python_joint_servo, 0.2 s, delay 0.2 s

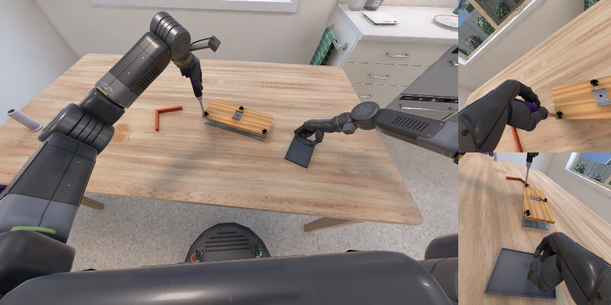R joints 89 69 -109 85 135 -43 -46, 467 -335 36, -19 25 -95, 75 66 2, 2, tips 18 35 106, 18 59 108, 6 44 74, -10 40 66, -21 39 60. L joints 81 18 -59 74 46 -84 43, 643 81 199, -4 -3 -100, -100 4 4, 9, tips 30 -37 121, 23 -60 124, 5 -63 124, -11 -42 56, -22 -42 51. Torso joints 247. Base. Head -3 53. Camera 104 -7 561, 54 -3 -84, -6 -100 0
right.servo_j([1.547, 1.202, -1.908, 1.491, 2.349, -0.753, -0.809])
right.gripper.move(0.002)
right.move_thumb(0.018, 0.035, 0.106)
right.move_index(0.018, 0.059, 0.108)
right.move_middle(0.006, 0.044, 0.074)
right.move_ring(-0.010, 0.040, 0.066)
right.move_little(-0.021, 0.039, 0.060)
left.servo_j([1.407, 0.317, -1.025, 1.292, 0.796, -1.472, 0.759])
left.gripper.move(0.009)
left.move_thumb(0.030, -0.037, 0.121)
left.move_index(0.023, -0.060, 0.124)
left.move_middle(0.005, -0.063, 0.124)
left.move_ring(-0.011, -0.042, 0.056)
left.move_little(-0.022, -0.042, 0.051)
torso.move(0.247)
base.move(0.000, 0.000, 0.000)
head.move(-0.059, 0.922)

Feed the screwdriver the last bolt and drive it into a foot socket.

right.servo_j([1.548, 1.201, -1.908, 1.490, 2.348, -0.754, -0.808])
right.move_little(-0.021, 0.039, 0.059)
left.servo_j([1.371, 0.289, -0.962, 1.284, 0.737, -1.521, 0.718])
left.gripper.move(0.000)
left.move_thumb(0.019, -0.052, 0.115)
left.move_index(0.022, -0.050, 0.121)
left.move_middle(0.005, -0.053, 0.120)
left.move_ring(-0.010, -0.043, 0.056)
